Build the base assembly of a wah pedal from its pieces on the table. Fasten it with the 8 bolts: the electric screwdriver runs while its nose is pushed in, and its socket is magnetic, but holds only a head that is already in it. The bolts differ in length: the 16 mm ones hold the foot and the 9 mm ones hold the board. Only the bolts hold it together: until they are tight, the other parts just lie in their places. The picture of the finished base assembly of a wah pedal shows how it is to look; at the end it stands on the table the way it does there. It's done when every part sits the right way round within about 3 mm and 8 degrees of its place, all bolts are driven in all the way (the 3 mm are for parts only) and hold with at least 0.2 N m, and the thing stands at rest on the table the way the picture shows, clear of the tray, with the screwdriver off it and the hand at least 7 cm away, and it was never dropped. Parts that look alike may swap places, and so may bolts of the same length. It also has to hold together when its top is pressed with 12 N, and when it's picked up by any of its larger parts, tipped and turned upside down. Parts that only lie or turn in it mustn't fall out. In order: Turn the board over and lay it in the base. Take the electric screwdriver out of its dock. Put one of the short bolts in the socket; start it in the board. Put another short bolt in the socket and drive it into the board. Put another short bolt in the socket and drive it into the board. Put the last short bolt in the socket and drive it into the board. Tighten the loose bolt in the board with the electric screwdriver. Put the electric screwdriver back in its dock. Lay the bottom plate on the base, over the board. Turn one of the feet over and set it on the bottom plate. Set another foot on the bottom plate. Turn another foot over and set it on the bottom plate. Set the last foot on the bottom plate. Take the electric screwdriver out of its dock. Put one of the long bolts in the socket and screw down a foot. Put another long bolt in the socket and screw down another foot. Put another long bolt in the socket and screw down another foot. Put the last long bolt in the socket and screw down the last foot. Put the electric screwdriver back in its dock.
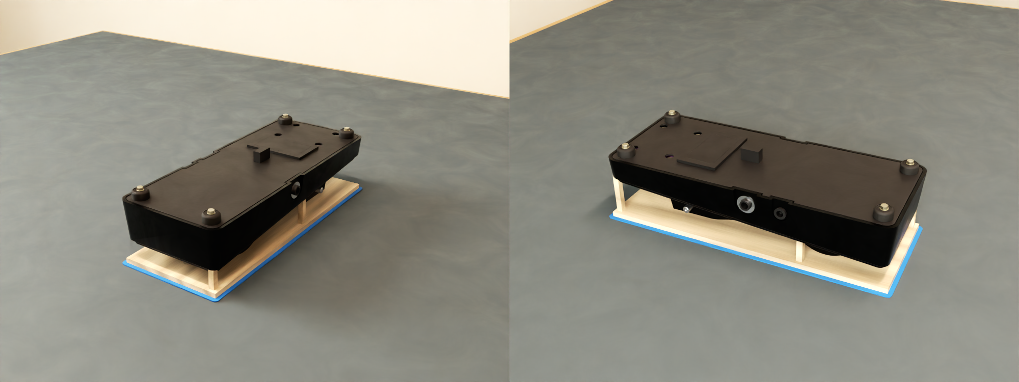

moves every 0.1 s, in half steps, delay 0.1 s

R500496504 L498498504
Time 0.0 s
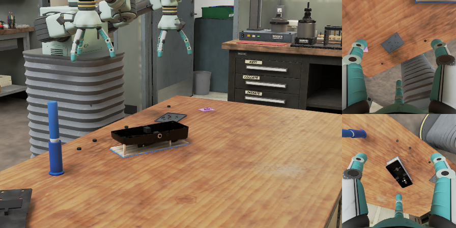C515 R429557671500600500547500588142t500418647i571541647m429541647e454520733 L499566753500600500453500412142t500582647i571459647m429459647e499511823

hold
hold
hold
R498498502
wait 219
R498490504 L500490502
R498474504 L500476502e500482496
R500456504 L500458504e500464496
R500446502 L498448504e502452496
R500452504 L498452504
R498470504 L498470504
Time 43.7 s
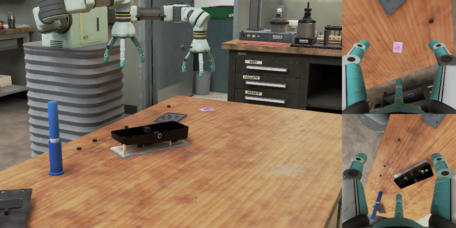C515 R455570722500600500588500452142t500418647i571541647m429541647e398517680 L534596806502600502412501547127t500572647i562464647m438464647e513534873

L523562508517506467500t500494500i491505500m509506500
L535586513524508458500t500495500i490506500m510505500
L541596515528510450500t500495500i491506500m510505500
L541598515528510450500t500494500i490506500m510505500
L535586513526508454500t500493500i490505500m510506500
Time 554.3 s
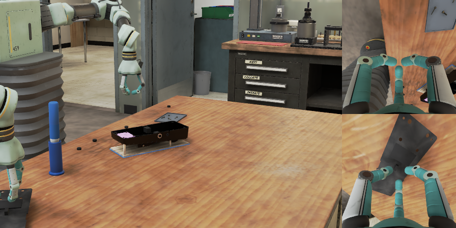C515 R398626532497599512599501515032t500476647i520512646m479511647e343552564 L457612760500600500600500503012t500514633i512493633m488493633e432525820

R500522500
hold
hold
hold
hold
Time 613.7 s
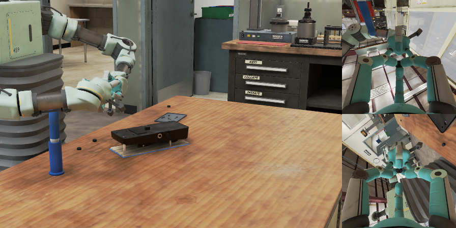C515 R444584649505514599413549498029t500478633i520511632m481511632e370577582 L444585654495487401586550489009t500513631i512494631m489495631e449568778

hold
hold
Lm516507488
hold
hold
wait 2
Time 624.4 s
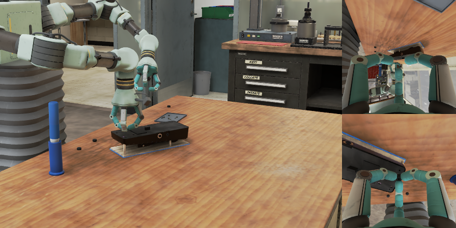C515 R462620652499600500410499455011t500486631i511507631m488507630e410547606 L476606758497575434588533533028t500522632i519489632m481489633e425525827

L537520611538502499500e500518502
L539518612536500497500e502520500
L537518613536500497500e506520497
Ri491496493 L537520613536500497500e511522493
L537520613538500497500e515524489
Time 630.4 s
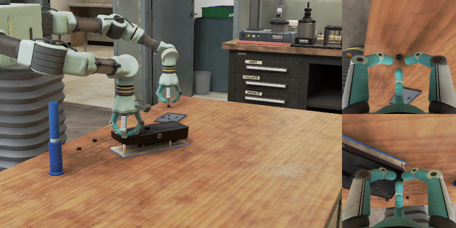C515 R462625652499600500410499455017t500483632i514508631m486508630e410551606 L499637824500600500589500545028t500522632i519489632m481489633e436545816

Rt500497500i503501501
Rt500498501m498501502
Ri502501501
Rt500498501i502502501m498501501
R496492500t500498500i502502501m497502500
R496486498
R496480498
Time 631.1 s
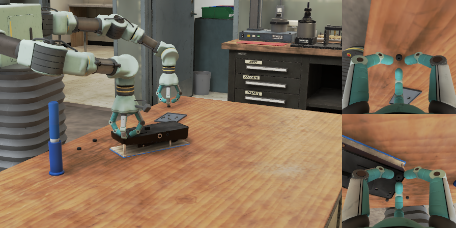C515 R461624652499600500411499455027t500479633i518511632m482511632e410551606 L499637824500600500589500545028t500522632i519489632m481489633e436545816

R498476498i501500500
R498476500
R498476500
R496482500
hold
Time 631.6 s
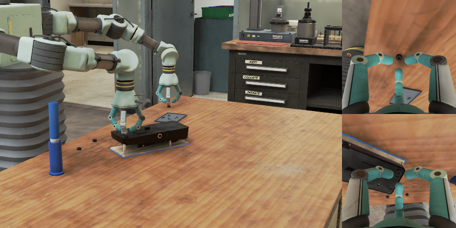C515 R462620652499600500410499455028t500478632i519511632m481511632e410548605 L499637824500600500589500545028t500522632i519489632m481489633e436545816

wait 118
L496498498
L496502500
L496506502
L498508502
L498508502
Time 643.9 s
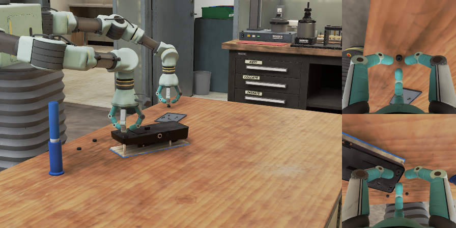C515 R461620652499600500410499455028t500478632i519511632m481511632e410547605 L499638825500600500589500545028t500522632i519489632m481489633e436546815

L498508502
L496508500
L496506500
L496504500
L496502500
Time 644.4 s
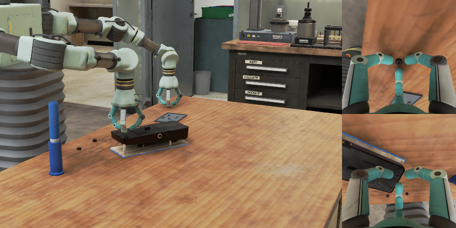C515 R461620652499600500410499455028t500478632i519511632m481511632e410547605 L499641825500600500589500545028t500522632i519489632m481489633e437548814

L496504500
L496504498
L496504498
L496502496
L496496498
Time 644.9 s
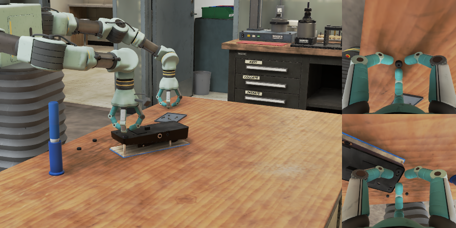C515 R461620652499600500410499455028t500478632i519511632m481511632e410547605 L499642825500600500589500545028t500522632i519489632m481489632e437550813

hold
Lt500500501m499500501
hold
hold
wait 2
Lt500496500i497502500m503502500
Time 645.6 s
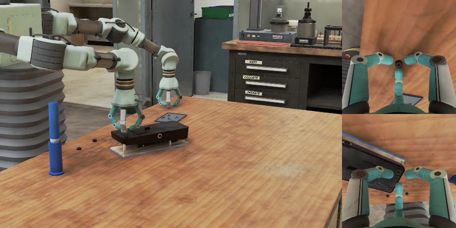C515 R461620652499600500410499455028t500478632i519511632m481511632e410547605 L499642825500600500589500545028t500522633i519489632m481489633e437549813

Lt500490500i491505500m504503500
L494496498t500495500m504503500
Lt500496500i496502500m504503500
L496494498t500497500i497501500m504502500
Lm505502500
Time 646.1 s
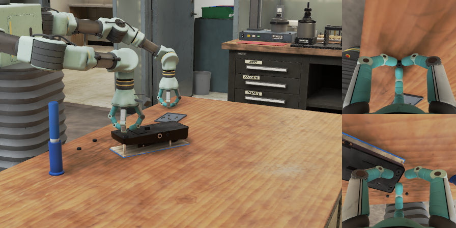C515 R461620652499600500410499455028t500478632i519511632m481511632e410547605 L499642825500600500589500545013t500514633i512493633m486492633e437549814

Lt500499498i496502497m503502497
Lt500497496i492505494m507504494
Lt500495495i489507492m510506492
Li490505493
Lm509505494
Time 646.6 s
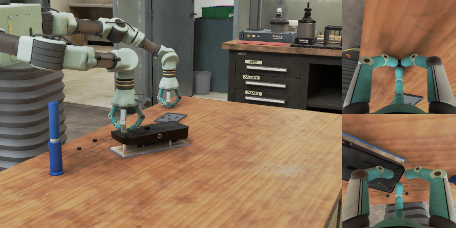C515 R461620652499600500410499455028t500478632i519511632m481511632e410547605 L499642825500600500589500545011t500514632i510494632m487493632e437549813

hold
hold
Li491505493
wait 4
L496492498
L494482496
L495466494
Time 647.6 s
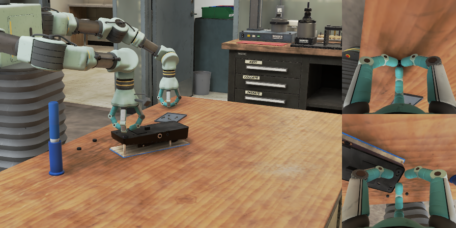C515 R461620652499600500410499455028t500478632i519511632m481511632e410547605 L499642825500600500589500545010t500514632i510494632m487493632e437549814

L495442492
L495420488e488460521
L498402480
L496396472
L498406454
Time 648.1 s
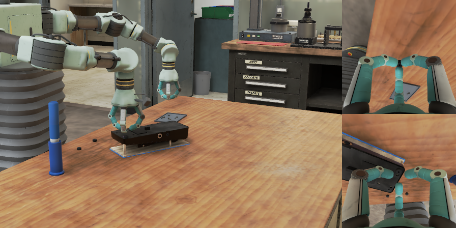C515 R461620652499600500410499455028t500478632i519511632m481511632e410547605 L499628823500600500589500545010t500514632i510494632m487493632e433539820

L495426435e498470502
L497452411
L499474396
L500484382
L500492376
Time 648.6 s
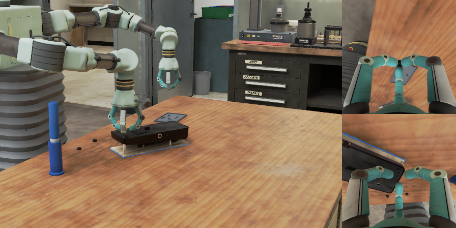C515 R461620652499600500411499455028t500478632i519511632m481511632e410548605 L499616806500600500589500545010t500514632i510494632m487493632e433533819

L499498373i491506493
L501498374
L501498374
L503496374
L501496374
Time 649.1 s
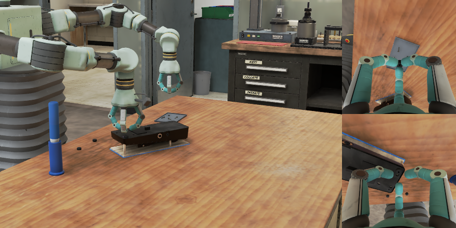C515 R461620652499600500410499455028t500478632i519511632m481511632e410548605 L500616780500600500589500545010t500514632i510495632m487493632e441532809

L501496374
L500498376m508505494
L503496374
L500496376
L501496374i491505493
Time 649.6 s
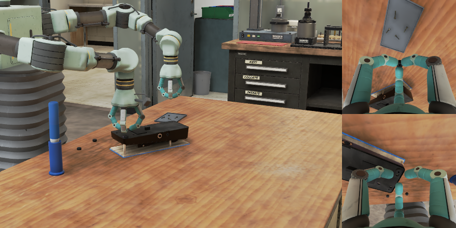C515 R461620652499600500410499455028t500478632i519511632m481511632e410548605 L501616752500600500589500545010t500514632i510495632m487493632e450532793

L499496373
L501496374
L499496373
L498498375
L498500377
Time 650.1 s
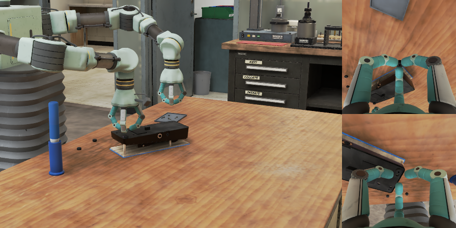C515 R461620652499600500410499455028t500478632i519511632m481511632e410548605 L501616725500600500589500545010t500514632i510495632m487493632e457534773

L499504388
L500510404
L498512426
L498514450
L496510472
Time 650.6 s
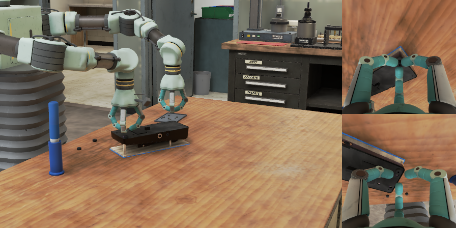C515 R461620651499600500411499455028t500478632i519511632m481511632e410548605 L502618704500600500589500545010t500514632i510495632m487493632e458537755

hold
L496500498
hold
hold
hold
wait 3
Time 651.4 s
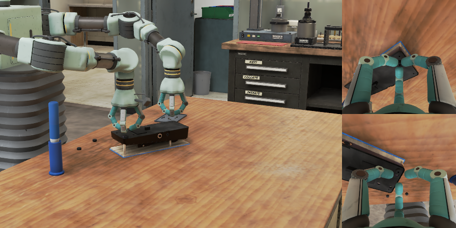C515 R461620651499600500410499455028t500478632i519511632m481511632e410548605 L502619701500600500589500545010t500514632i510495632m487493632e458538753

hold
Lm508506494
hold
hold
Lm508505494
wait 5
L498502500
L498508502
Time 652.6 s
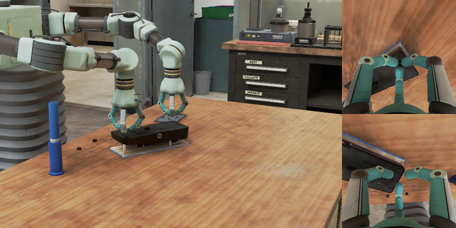C515 R461620651499600500410499455028t500478632i519511632m481511632e410548605 L502619701500600500589500545010t500514632i510495631m487494632e458538753

L496514502
L496516502
L496514502
L496514502
L496508502
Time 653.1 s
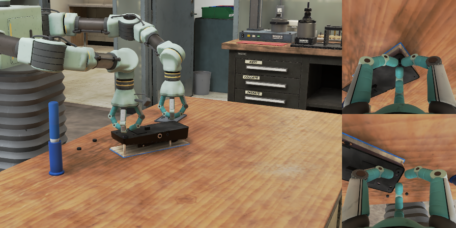C515 R461620651499600500410499455028t500478632i519511632m481511632e410548605 L502623701500600500589500545010t500514632i510495631m487494632e458541753

L496504502
hold
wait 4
Li492506493
L496500500
L496502502
